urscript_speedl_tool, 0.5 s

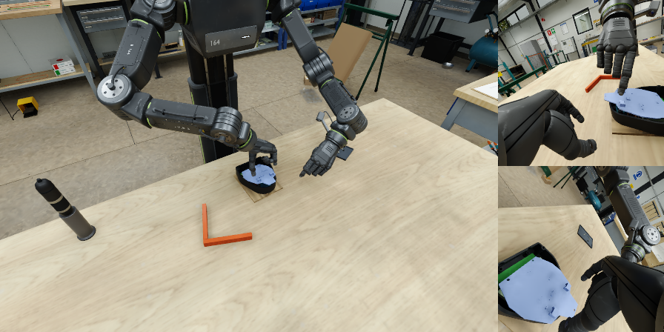R 41 516 525, 14 97 -20, 84 -1 55, 45, tips 12 0 105, 12 78 106, 5 37 63, -8 34 56, -17 33 50. L 163 535 529, -45 89 3, 43 19 88, 18, tips 13 -18 104, 12 -61 105, 5 -37 62, -8 -34 56, -18 -33 50. Base. Camera 617, -1 70 72, 100 1 0

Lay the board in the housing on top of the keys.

speedl(in_tool([0.015, 0.001, 0.046, 0.00, 0.00, 0.00]), a=5) # right
rq_move(112) # right
set_thumb([0.000, 0.000, 0.000]) # right
set_index([0.000, 0.000, 0.000]) # right
set_middle([0.000, 0.000, 0.000]) # right
set_ring([0.000, 0.000, 0.000]) # right
set_little([0.000, 0.000, 0.000]) # right
speedl(in_tool([0.000, 0.000, 0.000, 0.00, 0.00, 0.00]), a=5) # left
rq_move(199) # left
set_thumb([0.000, 0.000, 0.000]) # left
set_index([0.000, 0.000, 0.000]) # left
set_middle([0.000, 0.000, 0.000]) # left
set_ring([0.000, 0.000, 0.000]) # left
set_little([0.000, 0.000, 0.000]) # left
set_base([0.000, 0.000, 0.000])
